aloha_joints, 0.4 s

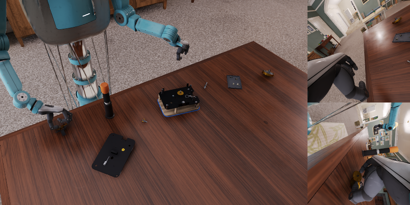R joints 2 26 -21 60 108 -37 -149, 384 -246 776, 59 5 -81, 10 99 13, 25, tips 16 19 106, 17 73 108, 6 44 74. L joints 11 3 25 81 -40 -84 91, 348 499 875, 10 6 -99, 38 -92 -2, 25, tips 16 -19 106, 16 -74 108, 6 -44 74. Torso joints 484. Base. Camera 1234 -282 1698, -58 38 -72, 54 84 0
[0.189, 0.044, 0.444, 1.416, -0.691, -1.458, 1.591, 0.26, 0.016, -0.019, 0.106, 0.016, -0.074, 0.108, 0.006, -0.044, 0.074, 0.034, 0.457, -0.368, 1.055, 1.893, -0.647, -2.595, 0.26, 0.016, 0.019, 0.106, 0.017, 0.073, 0.108, 0.006, 0.044, 0.074, 0.484, 0.000, 0.000, 0.000]

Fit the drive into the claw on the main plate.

[0.190, 0.044, 0.444, 1.416, -0.691, -1.459, 1.591, 0.26, 0.016, -0.018, 0.107, 0.016, -0.075, 0.108, 0.006, -0.044, 0.074, 0.034, 0.457, -0.367, 1.055, 1.893, -0.648, -2.596, 0.21, 0.016, 0.021, 0.106, 0.017, 0.070, 0.107, 0.006, 0.044, 0.072, 0.484, 0.000, 0.000, 0.000]
